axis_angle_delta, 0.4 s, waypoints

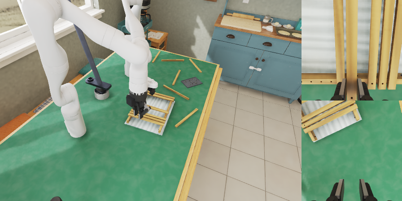R 420 -271 271, 0 0 -100, 94 -35 0, 24. L 304 -28 99, -3 -1 -100, 8 -100 1, 15. Camera 678 -801 889, -26 69 -67, 92 40 5

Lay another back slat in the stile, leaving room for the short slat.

right position: 0.0 0.0 0.0
left position: 0.0 0.0 -0.2; rotation: -0.89 -0.45 -0.05 0.1; gripper: 1.2
